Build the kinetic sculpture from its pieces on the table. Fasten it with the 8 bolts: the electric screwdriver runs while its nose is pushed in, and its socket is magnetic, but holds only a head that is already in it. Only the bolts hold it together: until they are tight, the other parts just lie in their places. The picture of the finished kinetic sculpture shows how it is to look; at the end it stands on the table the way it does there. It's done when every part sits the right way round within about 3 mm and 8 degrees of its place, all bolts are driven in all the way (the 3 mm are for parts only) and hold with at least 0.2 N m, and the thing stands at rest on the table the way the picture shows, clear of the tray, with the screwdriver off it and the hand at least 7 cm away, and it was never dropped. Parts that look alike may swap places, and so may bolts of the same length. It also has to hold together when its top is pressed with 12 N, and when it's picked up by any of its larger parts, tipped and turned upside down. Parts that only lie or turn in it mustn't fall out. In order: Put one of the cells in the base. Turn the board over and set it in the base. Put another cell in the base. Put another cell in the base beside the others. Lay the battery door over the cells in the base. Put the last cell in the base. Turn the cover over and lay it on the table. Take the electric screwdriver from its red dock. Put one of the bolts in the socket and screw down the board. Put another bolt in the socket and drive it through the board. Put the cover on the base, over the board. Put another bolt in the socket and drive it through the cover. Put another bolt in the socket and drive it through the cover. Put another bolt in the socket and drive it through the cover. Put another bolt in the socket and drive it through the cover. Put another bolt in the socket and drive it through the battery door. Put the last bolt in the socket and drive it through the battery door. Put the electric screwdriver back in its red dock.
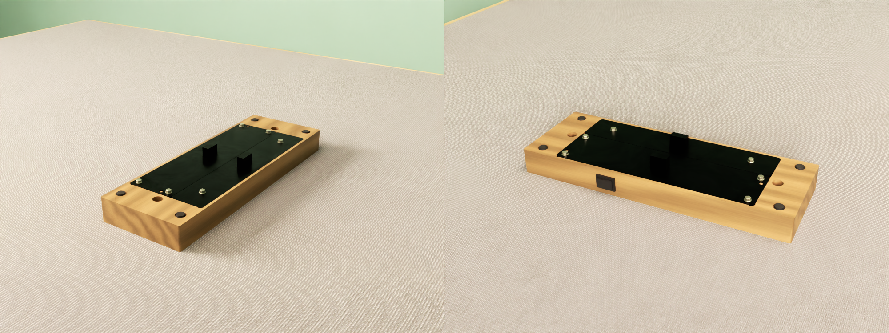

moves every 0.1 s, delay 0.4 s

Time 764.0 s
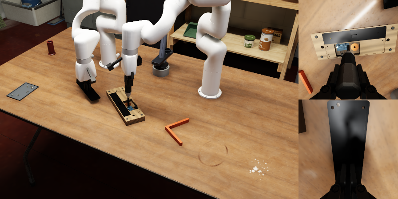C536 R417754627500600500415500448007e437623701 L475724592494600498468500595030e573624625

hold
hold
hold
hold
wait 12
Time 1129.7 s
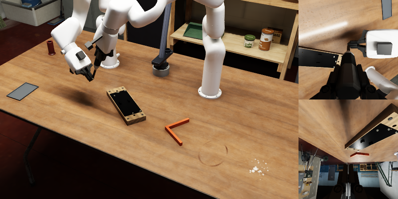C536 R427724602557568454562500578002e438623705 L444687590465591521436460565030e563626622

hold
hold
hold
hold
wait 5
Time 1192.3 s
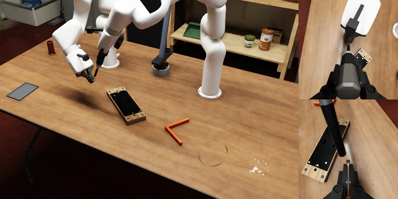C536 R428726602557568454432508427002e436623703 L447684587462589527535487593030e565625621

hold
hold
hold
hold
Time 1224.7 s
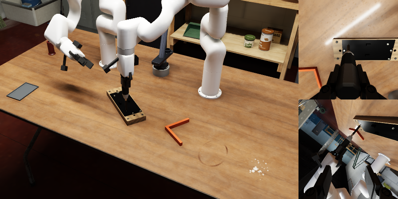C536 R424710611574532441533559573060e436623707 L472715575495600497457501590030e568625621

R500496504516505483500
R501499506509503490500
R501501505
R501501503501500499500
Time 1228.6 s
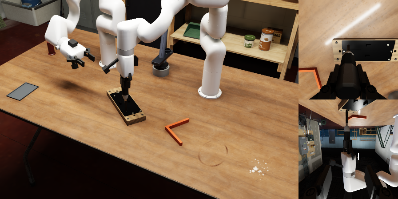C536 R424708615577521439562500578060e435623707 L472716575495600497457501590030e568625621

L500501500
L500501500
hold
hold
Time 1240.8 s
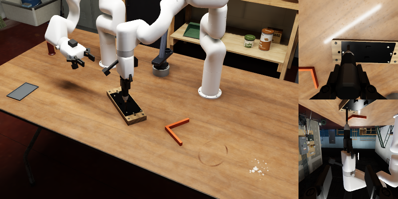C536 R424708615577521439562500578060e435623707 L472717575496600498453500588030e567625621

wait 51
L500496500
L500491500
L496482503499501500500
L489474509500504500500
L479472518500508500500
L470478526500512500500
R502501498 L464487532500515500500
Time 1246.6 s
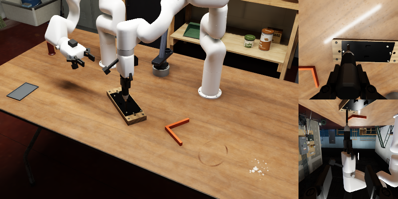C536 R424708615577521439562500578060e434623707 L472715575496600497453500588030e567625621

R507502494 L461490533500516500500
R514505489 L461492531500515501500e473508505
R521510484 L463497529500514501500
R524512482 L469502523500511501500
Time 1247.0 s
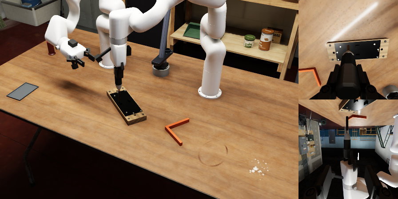C536 R424708615576521439562500578060e434623707 L462706584496600498465500594030e565625622

R520510485 L481507514
R513506491 L492508507
hold
L500500501500500500500
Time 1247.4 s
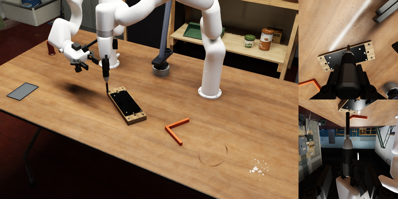C536 R431711610577521440562500579060e434623705 L447703597495600499486500599030e554628623

L500499500
R500500500
hold
hold
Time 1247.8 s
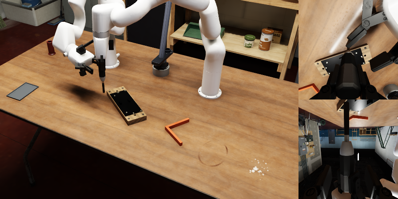C536 R435713606577521439562500578060e434623702 L443706600494600499489500599030e550630624

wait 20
R503501497
R507503493
R513505489
R516506486
R516505487
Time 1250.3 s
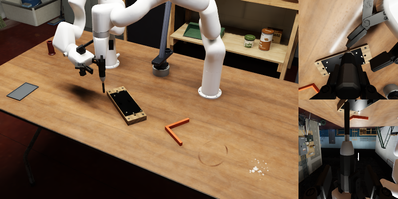C536 R435713606576521439562500578060e434623703 L443706600495600499489500599030e550630624

R513503489
R507502494
R503501498
hold
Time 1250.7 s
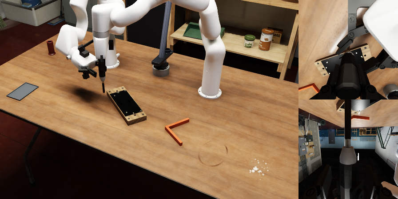C536 R441715601577521440562500579060e433623700 L443706600495600499489500599030e550630624

R501499500499500500460
R500500500499500500460
R500500500500500500460
R500500500500501500460
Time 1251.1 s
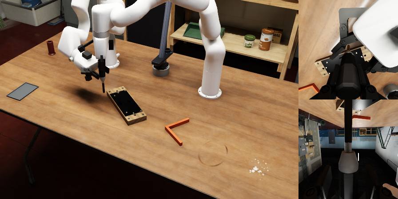C536 R443716599577521439562500578060e433624698 L443706600495600499489500599030e550630624

R500499500500500500460
R500500500500500500465
R500500500500500500500
hold
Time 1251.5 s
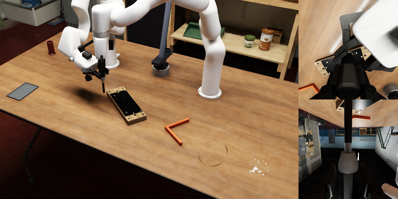C536 R443716599577521439562500578039e433624698 L443706600495600499489500599030e550630624

hold
hold
hold
hold
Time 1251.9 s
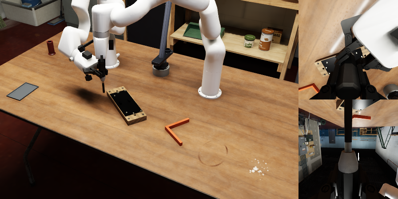C536 R443716599576521439562500578030e433624698 L443706600495600499489500599030e550630624

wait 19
L500500500500500500530
hold
hold
hold
hold
hold
hold
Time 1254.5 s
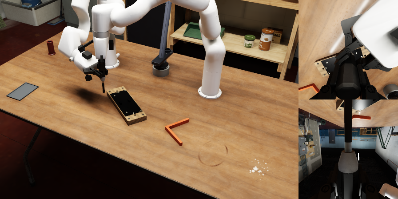C536 R443716599576521439562500578030e433624698 L443706600494600499489500599032e550630624

hold
L500500500
L501494500
R499499500 L501486499
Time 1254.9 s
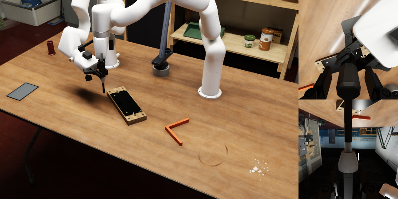C536 R444716599576521439562500578030e433624698 L443706600494600499489500599060e550630624

R495495502 L501472499
R489490504 L503462499
R476489510501501501500 L517464493500498500500
R462490517503503501500 L534474484500495499500
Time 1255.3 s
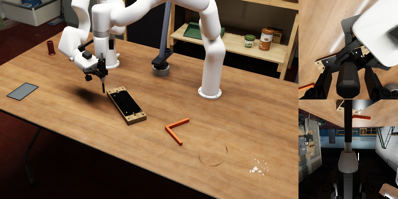C536 R443716599576521439562500578030e433624698 L443705600495600499489500599060e550630624

R451492522506506503500 L544486477501490499500
R449493524508508505500 L547491479501488499500
R446495524509511505500 L548492478501486499500
R446497523509512505500 L548494478501486498500
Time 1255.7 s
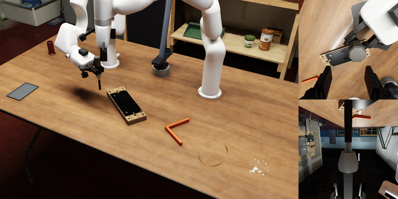C536 R436712602575522438564500577030e434623701 L448690598494600499487501599060e554628624

R447498523508512505500 L547497479501486498500
R447498524507513505500 L547497479501486499500
R447499524507514505500 L548498480501486498500
R448499523506514505500 L547497481501487498500
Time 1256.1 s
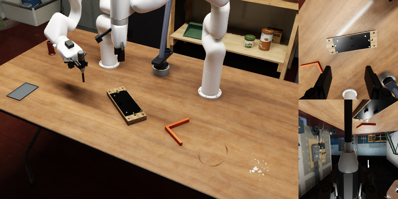C536 R415710612565534432574495568030e437623709 L468686588495600499469500595060e570624623

R447497524505515504500 L547498480500486498500e531503503
R447497526504515504500 L547498479500485499500
R450497528504515504500 L546501481501486499500
R452497531503515503500 L547503480501487498500
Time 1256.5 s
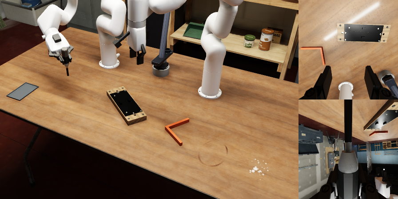C536 R393710623548545425585495552030e440623714 L488685579498600500451499587060e585623625

R455497536501515503500 L545506480500489498500
R458497540501516503500 L539509482500492499500
R462496545500516503500 L529511485500495499500
R469495547499515503500 L516510492500498499500
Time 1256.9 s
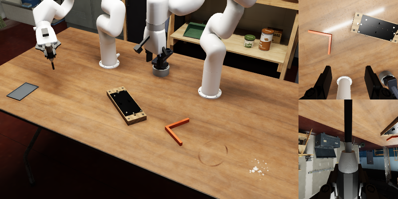C536 R371708634528552420595497532030e441623715 L508685570499600500433499574060e598625627

R475497551498516503500 L506506497
R481498551497515502500 L503502498
R486499554496515502500
R491497554495514502500
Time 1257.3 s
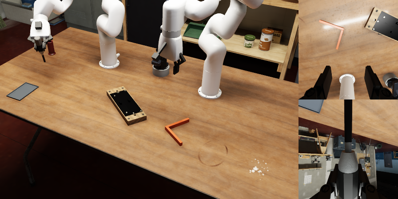C536 R354707652508553416600501510030e442624716 L522689563500600500426500567060e605627630

R493496557495515502500
R495497555494514502500
R493496557493514502500
R493495555492513502500
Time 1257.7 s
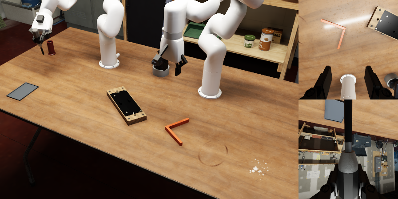C536 R347706675486549414599505487030e447625719 L524690563500600500426500567060e606627631

R491495558491513502500
R492497557490512502500
R492498558490511502500
R492499558490510502500
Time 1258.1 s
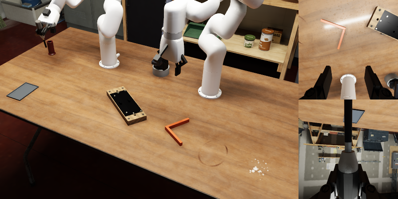C536 R344705698467540415594505466030e452626720 L524690563500600500426500567060e606627631

R494502553492506502500e421506486
R496504550495504502500
R497509534
R498513516498500500500
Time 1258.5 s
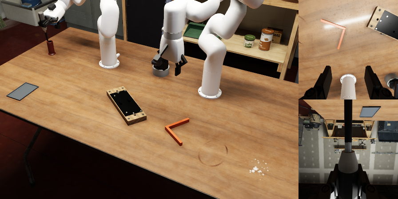C536 R341704723451527417586502450030e441624719 L524690563500600500426500567060e606627631

R499510503
R500504501
hold
hold
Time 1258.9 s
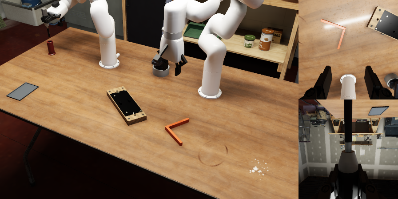C536 R340706741446522419583501445030e412628717 L524690563500600500426500567060e606627631

hold
hold
hold
hold
hold
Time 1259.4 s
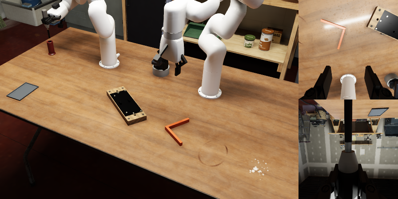C536 R340708742446521418584500445030e408630718 L524690563500600500426500567060e606627631

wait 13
R499505499
R498513498
R498524498
R498530500
R499534501
R501534500
R502529499
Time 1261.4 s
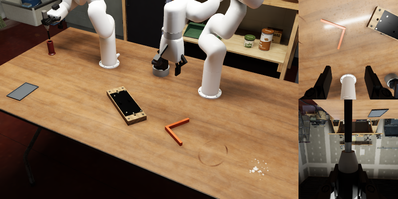C536 R340711741447521418584500445030e406631718 L524690563500600500426500567060e606627631

R501521499
R501514500
R501512501
R501509500
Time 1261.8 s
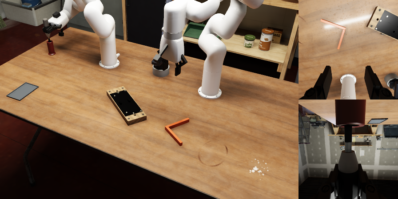C536 R339725741447521418584500445030e395638721 L524690563500600500426500567060e606627631

R500507500
R500504500
hold
hold
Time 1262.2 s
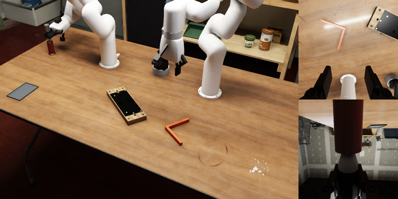C536 R340732741446521418584500445030e390642723 L524690563500600500426500567060e606627631

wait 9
R501501501500500500530
hold
hold
hold
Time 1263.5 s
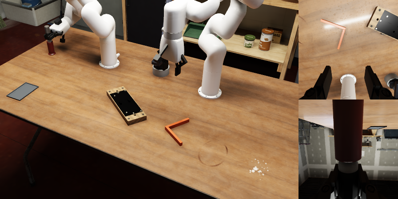C536 R340734741446521418584500445030e389643723 L524690563500600500426500567060e606627631

hold
hold
hold
R502499503
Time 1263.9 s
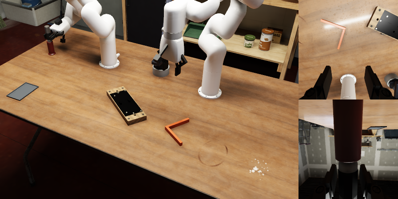C536 R340735741446521418584500445046e389644724 L524690563500600500426500567060e606627631

R505498508
R510496517e498504507
R515494525
R520493531
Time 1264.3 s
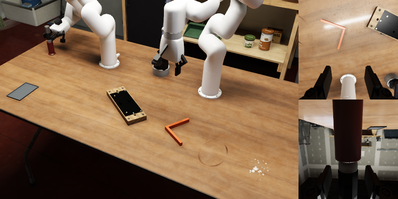C536 R340734741446521418584500445060e389644723 L524690563500600500426500567060e606627631

R522492532
R517494524500500500500
R510496516
R504498507
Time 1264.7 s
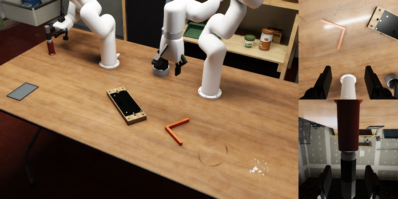C536 R345732749446521418584500445060e389645726 L524690563500600500426500567060e606627631

hold
hold
hold
hold
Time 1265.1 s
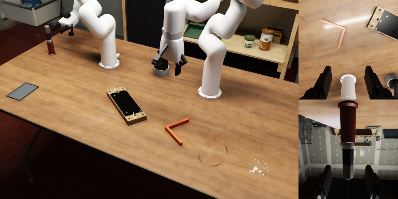C536 R351730758446521419583500445060e390647733 L524690563500600500426500567060e606627631

hold
hold
hold
hold
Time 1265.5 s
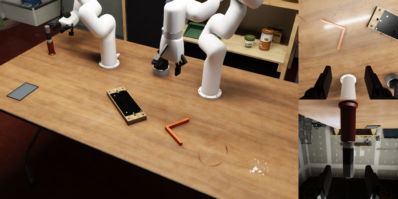C536 R351730758446521418583500445060e390647733 L524690563500600500426500567060e606627631

R500500500
hold
hold
hold
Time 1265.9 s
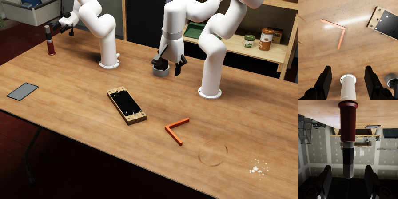C536 R351730758446521418583500445060e390647733 L524690563500600500426500567060e606627631

done
